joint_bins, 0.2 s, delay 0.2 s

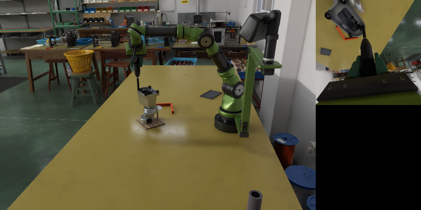R joints -35 29 -36 63 -49 101 48, 495 -6 337, 18 -55 -82, 96 27 2, 37. Camera 173 1244 648, 16 -91 -39, -99 -16 -4

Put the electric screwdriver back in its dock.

128 128 128 129 128 127 129 0
